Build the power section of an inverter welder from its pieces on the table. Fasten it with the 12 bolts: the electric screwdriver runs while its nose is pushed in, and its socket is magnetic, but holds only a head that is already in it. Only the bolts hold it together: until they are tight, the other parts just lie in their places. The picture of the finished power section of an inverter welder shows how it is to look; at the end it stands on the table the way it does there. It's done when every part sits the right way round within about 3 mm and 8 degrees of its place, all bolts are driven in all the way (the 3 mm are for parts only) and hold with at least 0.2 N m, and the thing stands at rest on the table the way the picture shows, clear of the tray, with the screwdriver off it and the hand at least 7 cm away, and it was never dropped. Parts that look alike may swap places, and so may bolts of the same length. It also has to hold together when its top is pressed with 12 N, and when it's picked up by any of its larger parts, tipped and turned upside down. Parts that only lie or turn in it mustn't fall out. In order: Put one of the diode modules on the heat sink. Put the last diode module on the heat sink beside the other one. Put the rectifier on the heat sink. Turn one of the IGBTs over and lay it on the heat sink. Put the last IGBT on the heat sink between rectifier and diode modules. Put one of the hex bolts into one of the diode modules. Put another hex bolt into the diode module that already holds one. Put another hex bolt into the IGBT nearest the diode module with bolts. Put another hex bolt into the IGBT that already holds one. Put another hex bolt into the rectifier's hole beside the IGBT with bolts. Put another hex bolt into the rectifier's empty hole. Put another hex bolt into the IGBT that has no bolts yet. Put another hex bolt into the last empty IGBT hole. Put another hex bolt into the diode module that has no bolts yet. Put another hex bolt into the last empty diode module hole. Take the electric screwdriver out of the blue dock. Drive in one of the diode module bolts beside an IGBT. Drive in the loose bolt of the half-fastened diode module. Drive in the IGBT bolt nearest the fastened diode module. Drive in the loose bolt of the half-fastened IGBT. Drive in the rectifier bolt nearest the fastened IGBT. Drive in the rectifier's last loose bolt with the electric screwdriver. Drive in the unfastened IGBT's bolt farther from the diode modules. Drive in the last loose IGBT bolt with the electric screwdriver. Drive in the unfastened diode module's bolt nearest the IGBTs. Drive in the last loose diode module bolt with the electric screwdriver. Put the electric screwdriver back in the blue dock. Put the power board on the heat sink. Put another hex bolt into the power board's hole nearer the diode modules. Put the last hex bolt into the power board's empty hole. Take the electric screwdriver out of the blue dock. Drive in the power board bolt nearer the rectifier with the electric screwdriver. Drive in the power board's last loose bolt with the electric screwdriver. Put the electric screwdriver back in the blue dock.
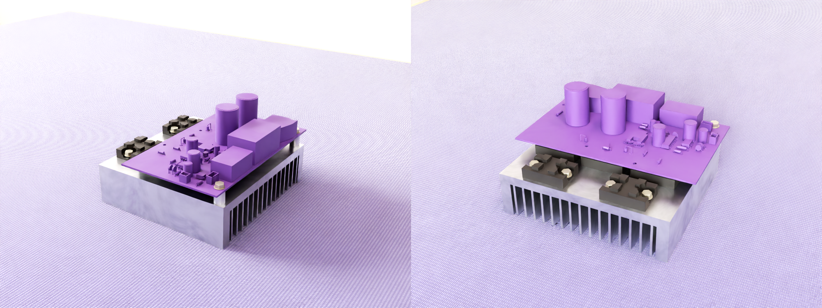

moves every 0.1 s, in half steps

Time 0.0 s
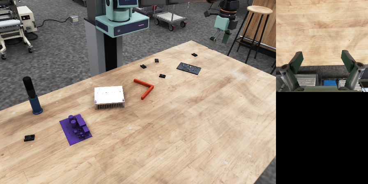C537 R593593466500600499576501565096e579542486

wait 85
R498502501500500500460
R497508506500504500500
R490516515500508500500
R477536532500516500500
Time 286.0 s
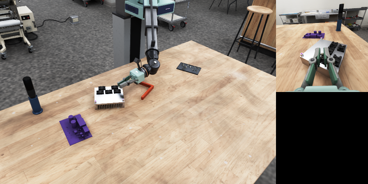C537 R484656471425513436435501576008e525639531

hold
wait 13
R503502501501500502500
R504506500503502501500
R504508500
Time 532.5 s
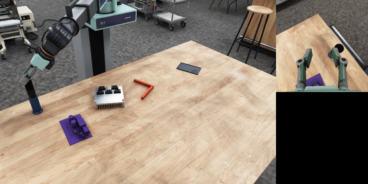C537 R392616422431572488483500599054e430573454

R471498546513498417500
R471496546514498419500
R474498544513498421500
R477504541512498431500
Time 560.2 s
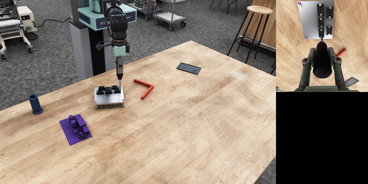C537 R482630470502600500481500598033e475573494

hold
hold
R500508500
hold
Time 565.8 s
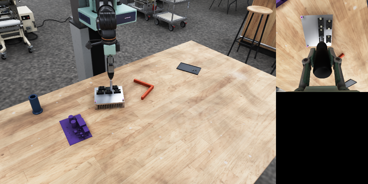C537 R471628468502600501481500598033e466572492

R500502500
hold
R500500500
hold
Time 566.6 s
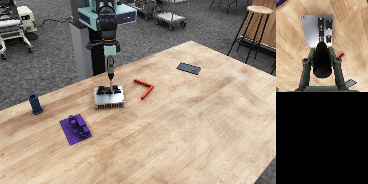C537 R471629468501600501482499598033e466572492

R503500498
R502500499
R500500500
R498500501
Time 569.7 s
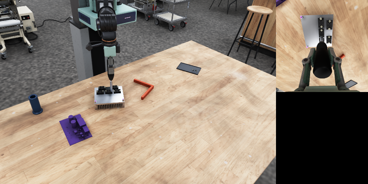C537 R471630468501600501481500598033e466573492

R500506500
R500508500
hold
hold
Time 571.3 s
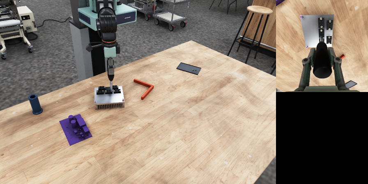C537 R471631468501600501481500598033e466574492

R500506500
hold
hold
hold
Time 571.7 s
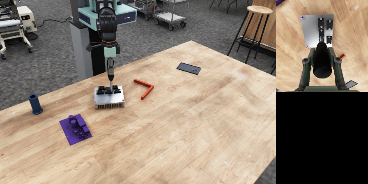C537 R471631468501600501481500598033e466574492

hold
hold
hold
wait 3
R500500500
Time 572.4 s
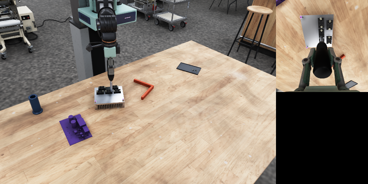C537 R471631468501600501481500598033e466574492

R498490501
R497478499
R492470498
R478468494
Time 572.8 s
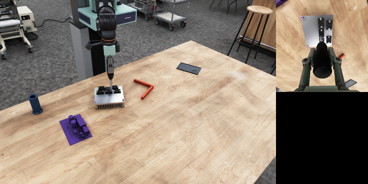C537 R471628468502600501481499598033e465572492

R466478492
R460490490
R466496492
R476498495
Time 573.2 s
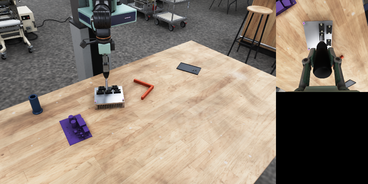C537 R466626466501600501482499598033e461570490

hold
hold
hold
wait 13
R499504503
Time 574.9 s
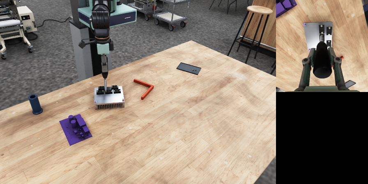C537 R464626466501600501481499598033e460570490

R499508503
R499516503
R501518502
R500518500
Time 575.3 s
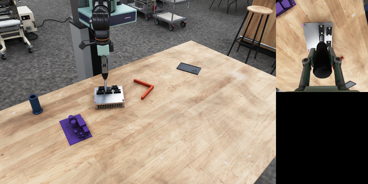C537 R464628466501600501481499598033e460572490

R500516500
hold
R500508500
hold
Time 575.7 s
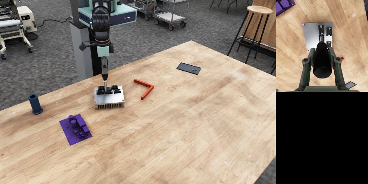C537 R464630466501600501481499598033e460573490

R500504500
R500508500
hold
R500508500
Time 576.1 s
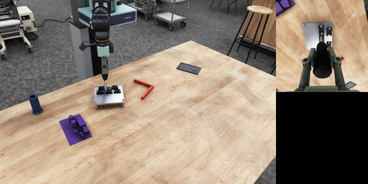C537 R464630466501600501481499598033e460573491

R500508500
hold
R500508500
hold
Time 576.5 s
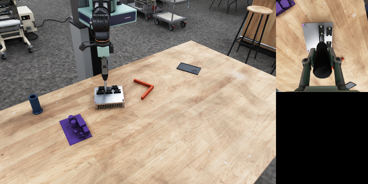C537 R464630466501600501481499598033e460573491

R500508500
hold
R500508500
hold
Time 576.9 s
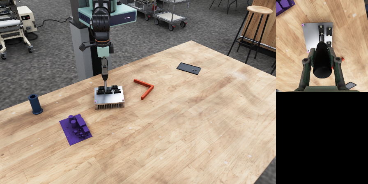C537 R464630466501600501481500598033e460574491

R500508500
hold
R500508500
hold
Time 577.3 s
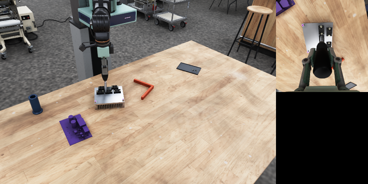C537 R464631466501600501481500598033e460574491

R500508500
hold
R500508500
hold
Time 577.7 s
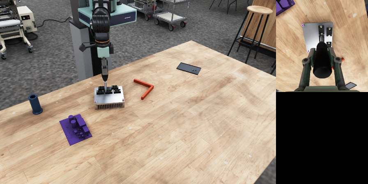C537 R464631466501600501481500598033e460574491

R502508499
hold
R500508500
R500508500
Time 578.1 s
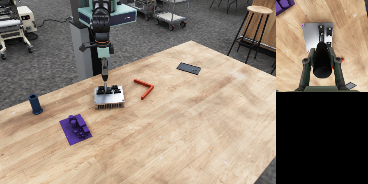C537 R464631466501600501481499598033e460574490

hold
hold
hold
R500508500
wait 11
R502500499
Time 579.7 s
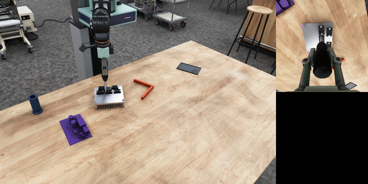C537 R464631466501600501481499598033e460574491

R502488499
R497474499
R491466500
R483468498
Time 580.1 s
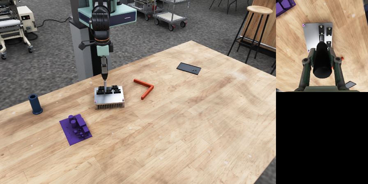C537 R463628466501600501482499598033e459572490

R476478498
R480492497
hold
hold
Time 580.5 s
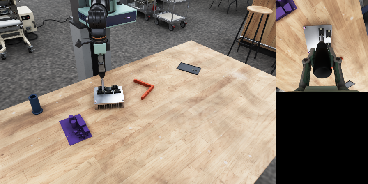C537 R461626466501600501482499598033e457570490

hold
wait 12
R499502498
R499508498
R499514498
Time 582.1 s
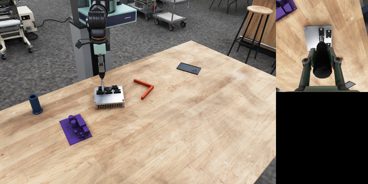C537 R460627466501600501481499598033e457570490

R499518498
R500518500
R500516500
hold
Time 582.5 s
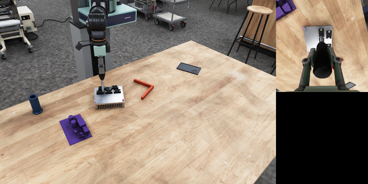C537 R460629466501600501481499598033e457572490

R500510500
R500504500
R500504500
R500506500
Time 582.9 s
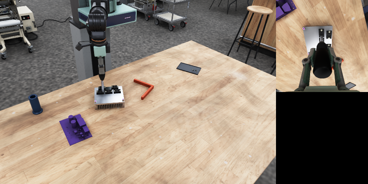C537 R460629466501600501481499598033e457573490

R500508500
R500508500
R500508500
hold
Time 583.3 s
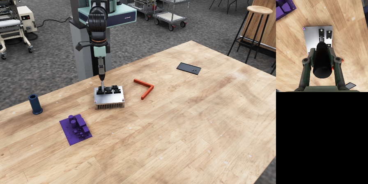C537 R460630466501600501481499598033e457573490

R500508500
hold
hold
R500508500
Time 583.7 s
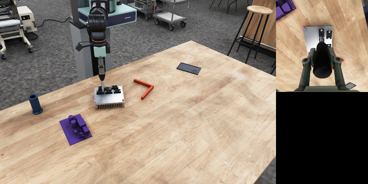C537 R460630466501600501481499598033e457573490

hold
R500508500
hold
hold
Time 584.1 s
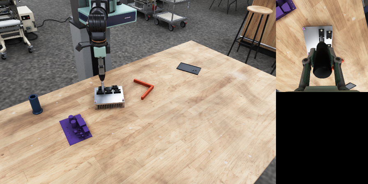C537 R460630466501600501481499598033e457573490

R500508500
hold
hold
R500508500
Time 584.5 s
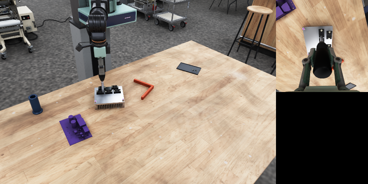C537 R460630466501600501481499598033e457574490

hold
R500508500
hold
hold
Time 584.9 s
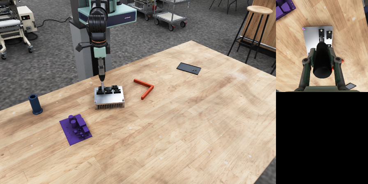C537 R460631466501600501481499598033e457574490

R500508500
hold
hold
hold
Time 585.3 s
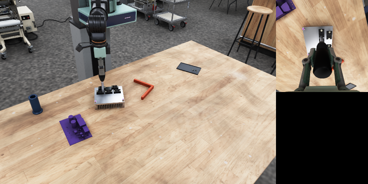C537 R460631466501600501481499598033e457574490

R500508500
hold
hold
hold
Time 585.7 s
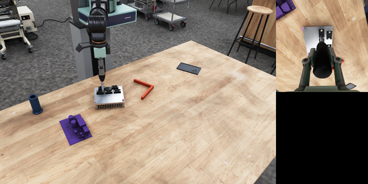C537 R460631466501600501481499598033e457574490

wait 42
R500500500
R499492498
R499480498
R494470497
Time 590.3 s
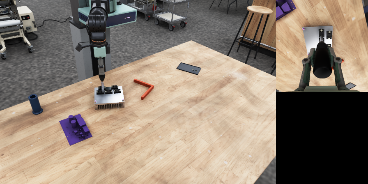C537 R460630466501600501481499598033e456573490

R479468496
R465476495
R459488493
R464494493
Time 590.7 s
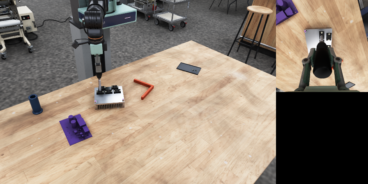C537 R457627465501600501482499598033e453570489

R476496495
hold
hold
hold
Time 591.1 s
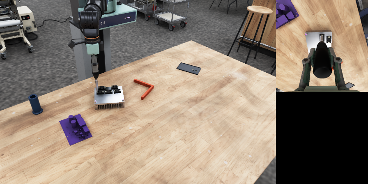C537 R453626464501600501482499598033e451570488

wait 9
R498498501
R498500501
R499506503
R499512503
R499518503
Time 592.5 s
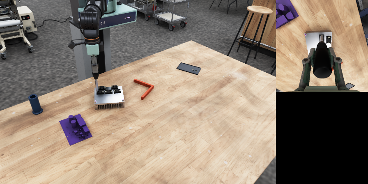C537 R453627464501600501482499598033e450571489

R498520501
R500518500
R500516500
R500512500
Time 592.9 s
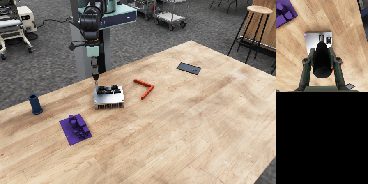C537 R453629464502600501481499598033e450573489

R500506500
R500504500
R500506500
R500508500
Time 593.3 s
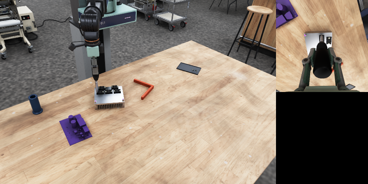C537 R453629464501600501481500598033e450573489

hold
R500508500
hold
R500508500
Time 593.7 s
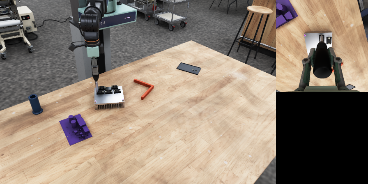C537 R453630464501600501481500598033e450573489

hold
R500508500
hold
hold
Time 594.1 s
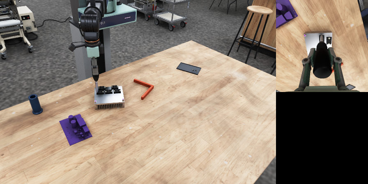C537 R453630464501600501481500598033e450573489

R500508500
hold
hold
R500508500
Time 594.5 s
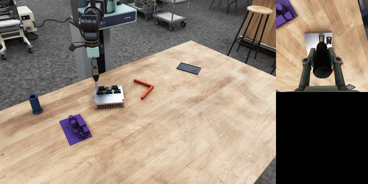C537 R453630464501600501481500598033e450574489

hold
hold
R500508500
hold
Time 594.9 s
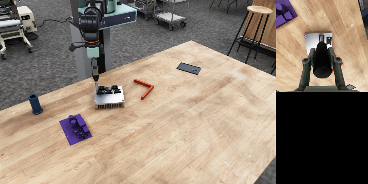C537 R453631464501600501481500598033e450574489

hold
R500508500
hold
R500508500
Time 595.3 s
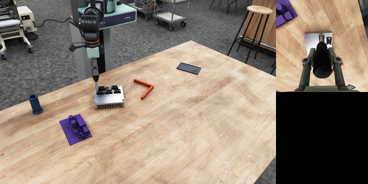C537 R453631464501600501481500598033e450574489

hold
R500508500
hold
R500508500
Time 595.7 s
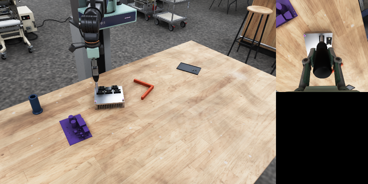C537 R453631464501600501481499598033e450574489

hold
hold
R500508500
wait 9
R500506500
R500498500
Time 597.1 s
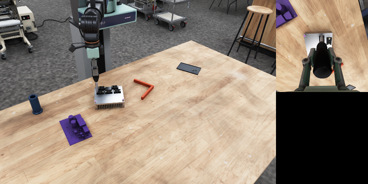C537 R453631464501600501481500598033e450574489

R499486503
R501472506
R502466515
R505466534
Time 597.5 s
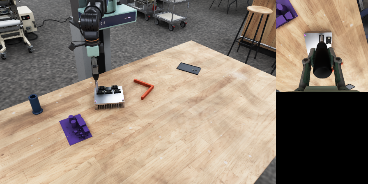C537 R453628465501600501482500598033e450572490

R509478548
R507492549
R505498541
hold
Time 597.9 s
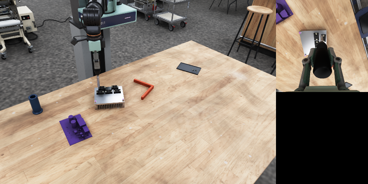C537 R454626472501600501481499598033e451570497

R501500513
R500500504
hold
hold
R500498500
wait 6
R500502500
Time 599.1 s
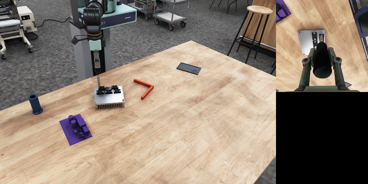C537 R454626474501600501482499598033e451570498

R500508500
R500514500
R500520500
R500520500
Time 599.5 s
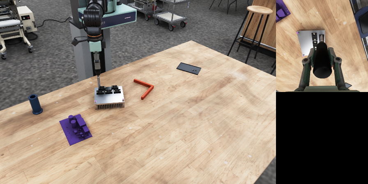C537 R454628474501600501481499598033e451572498

R500516500
R500514500
R500510500
hold
